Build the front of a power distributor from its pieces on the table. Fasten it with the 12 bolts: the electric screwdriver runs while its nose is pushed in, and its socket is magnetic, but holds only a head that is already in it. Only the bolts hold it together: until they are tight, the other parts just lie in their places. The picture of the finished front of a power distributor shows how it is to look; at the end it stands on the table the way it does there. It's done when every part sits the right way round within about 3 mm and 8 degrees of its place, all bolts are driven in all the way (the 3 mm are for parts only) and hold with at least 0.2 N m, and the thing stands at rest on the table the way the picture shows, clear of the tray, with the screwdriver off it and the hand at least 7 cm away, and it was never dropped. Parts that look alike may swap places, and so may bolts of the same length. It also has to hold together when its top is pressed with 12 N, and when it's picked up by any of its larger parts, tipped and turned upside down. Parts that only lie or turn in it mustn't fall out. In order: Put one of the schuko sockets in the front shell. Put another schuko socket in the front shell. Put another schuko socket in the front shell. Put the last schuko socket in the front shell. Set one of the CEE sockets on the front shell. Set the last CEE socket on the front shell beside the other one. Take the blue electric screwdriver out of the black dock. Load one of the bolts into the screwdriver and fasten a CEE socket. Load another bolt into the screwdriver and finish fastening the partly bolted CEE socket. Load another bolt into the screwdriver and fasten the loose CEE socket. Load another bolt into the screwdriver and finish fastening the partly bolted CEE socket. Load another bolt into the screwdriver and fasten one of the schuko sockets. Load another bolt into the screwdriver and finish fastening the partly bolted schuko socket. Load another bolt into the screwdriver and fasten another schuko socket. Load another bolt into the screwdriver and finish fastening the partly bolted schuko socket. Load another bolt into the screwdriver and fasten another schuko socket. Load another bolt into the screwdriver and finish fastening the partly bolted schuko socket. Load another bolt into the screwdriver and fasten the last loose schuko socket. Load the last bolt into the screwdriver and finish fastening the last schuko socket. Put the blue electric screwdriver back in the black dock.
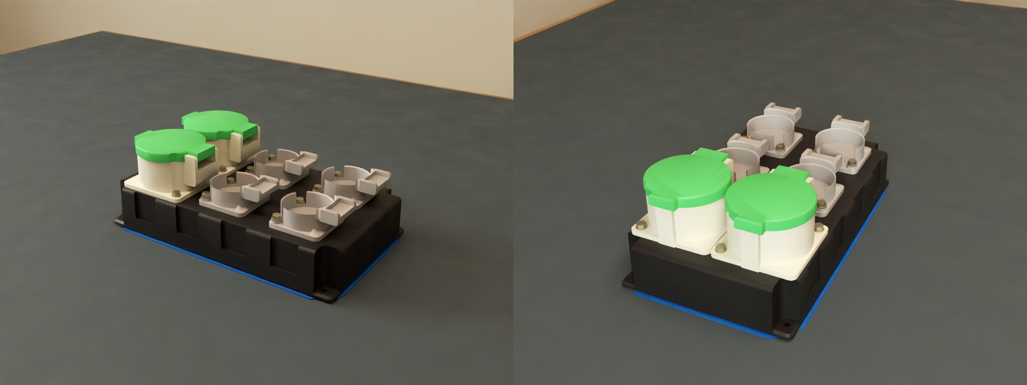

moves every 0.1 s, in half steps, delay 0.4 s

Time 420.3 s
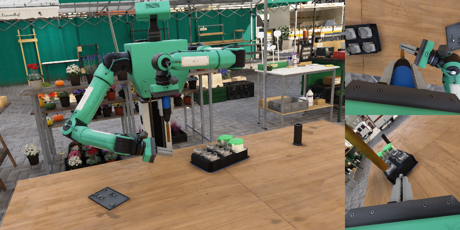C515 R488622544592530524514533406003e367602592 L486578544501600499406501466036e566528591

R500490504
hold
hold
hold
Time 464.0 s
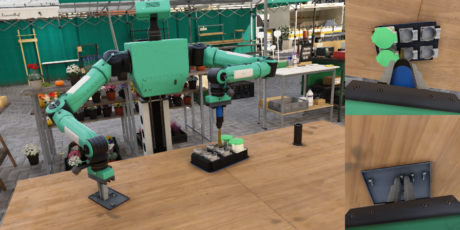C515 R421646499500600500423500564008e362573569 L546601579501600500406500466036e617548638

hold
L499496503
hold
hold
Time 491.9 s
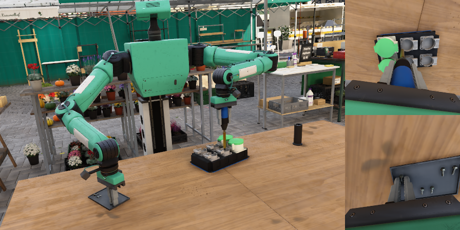C515 R433646489500600501425499566008e376573561 L551601571500600500406500466036e618540636

hold
hold
L499496503
hold
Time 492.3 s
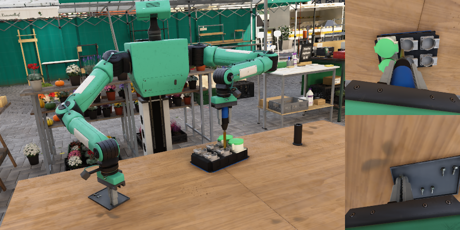C515 R433646489499600501425499566003e376573561 L551601571500600500406500466036e618540636

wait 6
L501502502
L501506502
L499510503
L499510503
L499512503
L501510502
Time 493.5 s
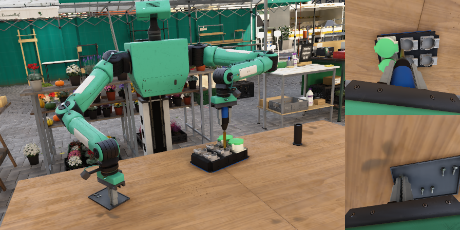C515 R433646489499600501425499566002e376573561 L551601572500600500406500466036e618540636

hold
hold
L499508503
L498510501
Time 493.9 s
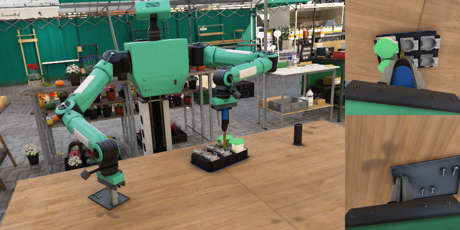C515 R433646489500600500425499566003e376573561 L551603572500600500406500466036e618541636

hold
L498508501
hold
hold
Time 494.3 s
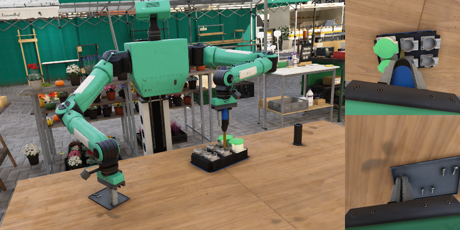C515 R433646489500600500425499566003e377573560 L551603572500600500406500466036e618541636

L499508503
hold
L501510502
hold
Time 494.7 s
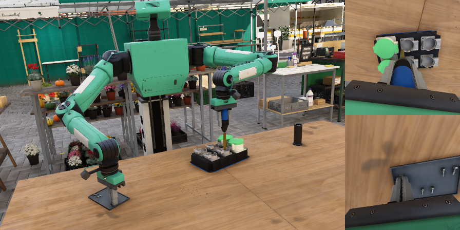C515 R433646489499600500425499566003e377573560 L551603572501600500406501466036e617541635

hold
L503508501
L504508503
L504508503
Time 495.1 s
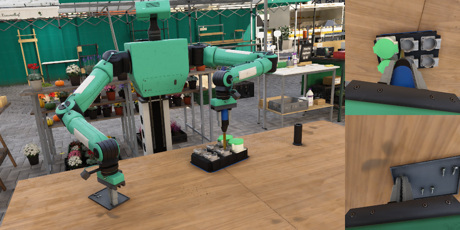C515 R433646489500600500425499566003e377573560 L551603572501600500406501466036e617541636

L501510502
hold
hold
hold
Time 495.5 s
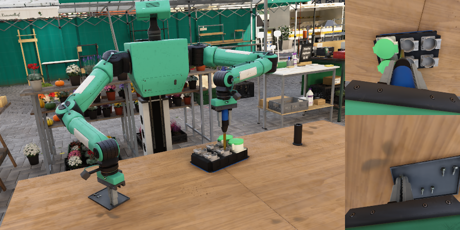C515 R433646489500600500425499566003e377573560 L551604572500600500406500466036e618542636

hold
L499510503
hold
hold
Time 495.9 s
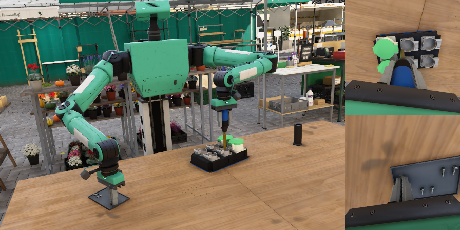C515 R433646489500600500425499566003e377573560 L551604572500600500406500466036e618542636

hold
hold
hold
L501510502
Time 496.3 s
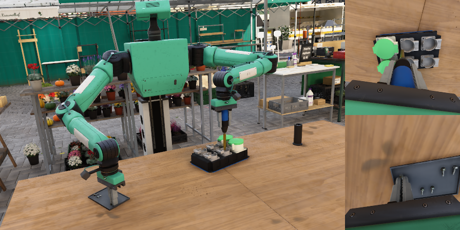C515 R433646489500600500425499566003e377573560 L551604572500600500406500466036e618542636

hold
hold
hold
hold
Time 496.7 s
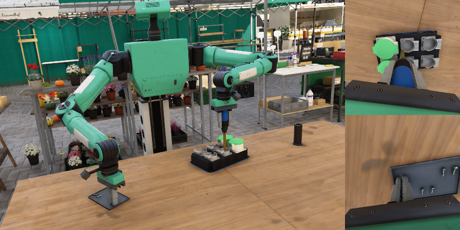C515 R433646489499600500425499566003e377573560 L551604572500600500406500466035e618542636

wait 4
Le464676527
hold
hold
R498500501
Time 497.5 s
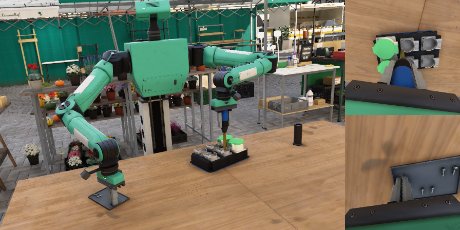C515 R433646489500600500425499566003e377573560 L551604572500600500406500466036e618542636

hold
hold
hold
hold
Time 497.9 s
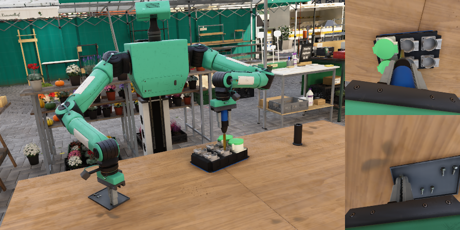C515 R433646489500600501425499566003e376573560 L551604572501600500406501466036e613563639

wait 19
R500494500 L499502503
R500478500 L499486503
R508462510500494496500 L496468500
R523454526500478488500 L487452498
R538460543502460478500 L466442489e491458459
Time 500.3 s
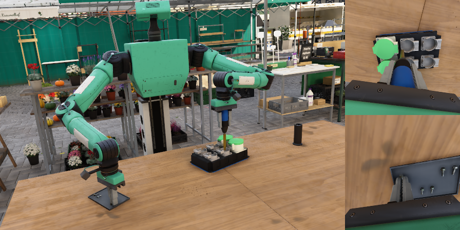C515 R433646489500600501425499566003e376573560 L551604572500600500406500466036e613563639

R548470554503446469500 L437448478e475454434
R552478556500438463500 L414456465e460448415
R551484554497436461500 L404462459e446460411
R549484551491436459500 L404462459
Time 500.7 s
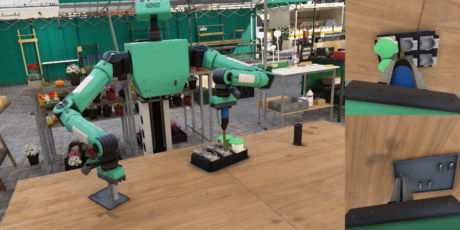C515 R435640490503600501421502561003e373571561 L550599571501600500406500466036e613562637

R550484550487438457500 L404466462e435458419
R549482548483440457500 L406466463e433450425
R547482547480442456500 L405464461
R544484547476444456500 L404466462
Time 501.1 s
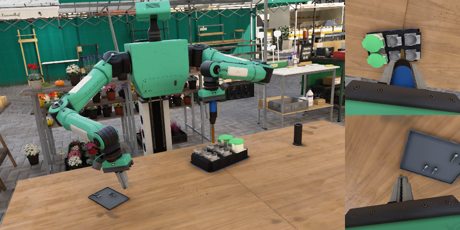C515 R445635501525597506406523524003e367572565 L534590564501600500406500466036e606552621

R543484545473446455500 L404466462
R543484545469448453500 L406466463
R543482545467452452500 L409466464497500499500
R543482545462454452500 L424474469
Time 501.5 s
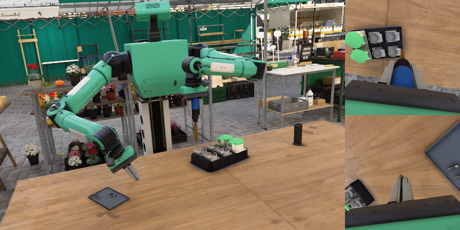C515 R455632511549586512416551479003e362576570 L514584556501600500406500466036e591544606

R543480545459458452500 L447488479e446486477
R545478548457462451500 L472502490
R545478548454466450500 L490508499
R546478550452468451500 L499510503
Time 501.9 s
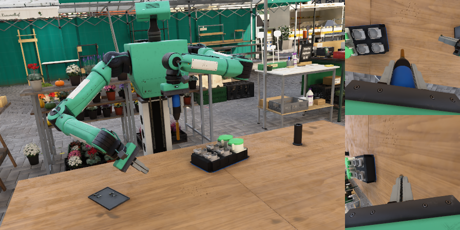C515 R464629520570569518451564441003e360582576 L494577547501600500406501466036e572540594

R546476550451472449500
R549476555450476450500
R551474559450482450500
R545470553458486457500 L502496504
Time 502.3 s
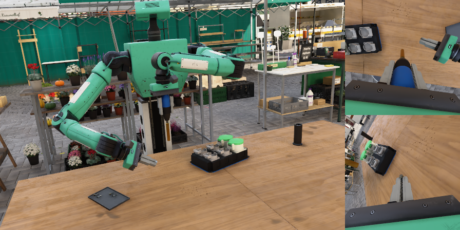C515 R472625529585548522493551414003e361590583 L486577544501600499406501466036e565539591

R529466536474492473500
R515470519486496487500
R507482508 L501498502
R502494504
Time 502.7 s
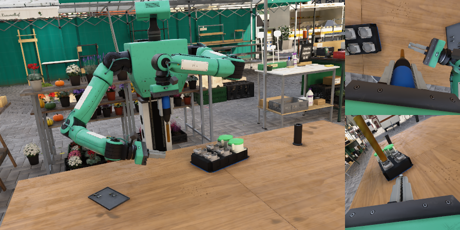C515 R482621539594524524521515403003e366602593 L486578544501600499406501466036e565539591

hold
hold
hold
hold
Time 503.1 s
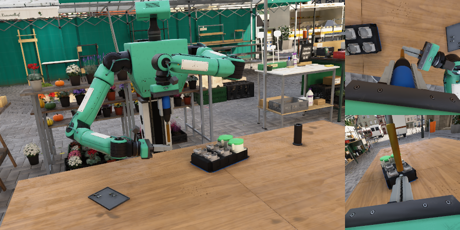C515 R486615544596515525526499403003e369605597 L486578544501600499406501466036e565539591

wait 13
L500502504
L500506504
L500506504
L502506504
L502506504
L501508502
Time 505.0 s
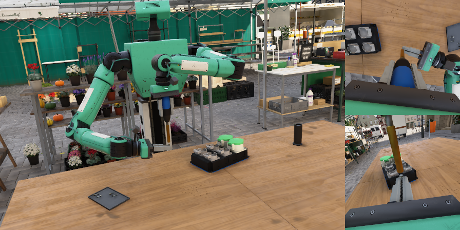C515 R486615544596515525526500403003e368605597 L486579544501600499406501466036e565539591

R501496502 L501506502
L500508504
L500506504
hold
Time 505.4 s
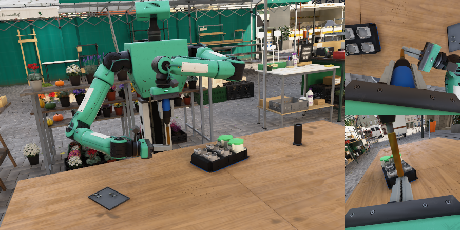C515 R486615544596515525526500403003e368605597 L486581544501600499406500466036e565541591

hold
L499504503
hold
L499504503
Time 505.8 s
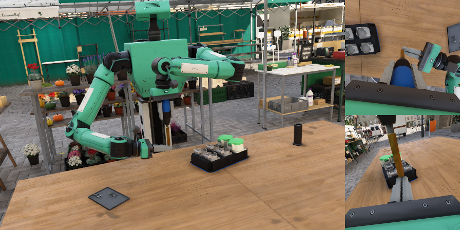C515 R486616544596516525526500403002e368605596 L486582544501600499406500466036e565541591

hold
L502504504
hold
L502502504
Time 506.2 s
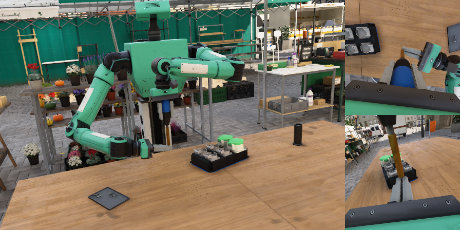C515 R486616544596515525526500403003e368605596 L486582544501600499406501466035e564541591

L502500504
L500498504
hold
hold
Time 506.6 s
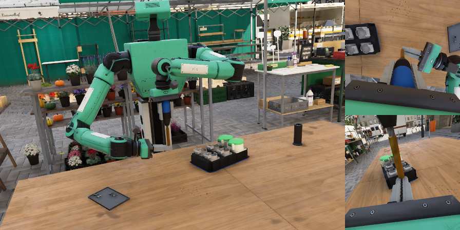C515 R486616544596515525526500403002e368605596 L486582544501600499406501466036e564542591

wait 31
R502496504499500498515
R502496504499500498510
R500500504500500500500
R499500503
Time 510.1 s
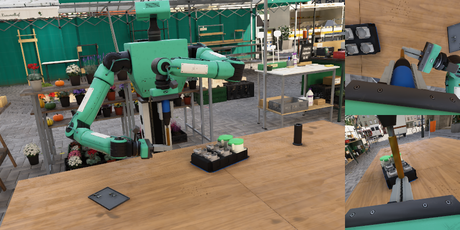C515 R486615544596515525526500403002e368605596 L486582544501600499406501466036e564541591

R496498500 L502492504
R483496498 L502478504
R467498491506502506500 L506462503
R455504481521506521500 L520450507e517472502
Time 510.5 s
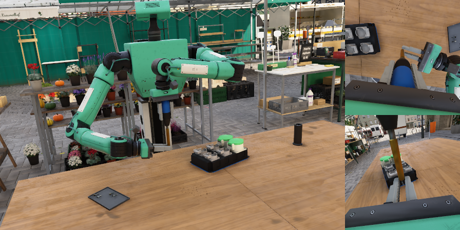C515 R486615544596515525526499403012e368605597 L486583544501600499406501466036e564542591

R451510474535510535500 L540448514e540450510
R451514470545514544500 L569454521e564450524
R453514469548518549497e470438462 L588460527
R455518472548524549506 L599476530e582490541
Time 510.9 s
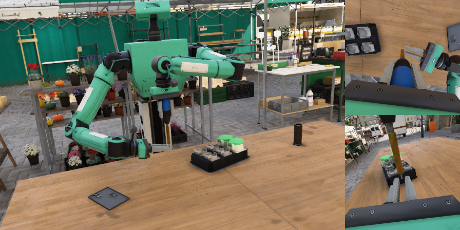C515 R483615543596516525525501403012e366604597 L486579544501600499406501466036e565540591

R459520475548528549500e477454462 L599488530
R458514470545532548500 L598488528
R458512473542534547500 L597490531
R461520478541538548500 L601502533
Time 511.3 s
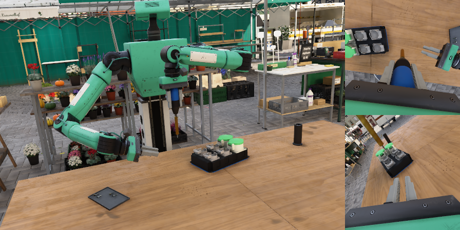C515 R472618536590536524511535407011e358592590 L498570547501600498406500466036e577532595

R461512476538540548500 L599500530
R460514474535544547500 L596512529
R459514475534548545500 L593524528
R460512477530550545500 L588542527
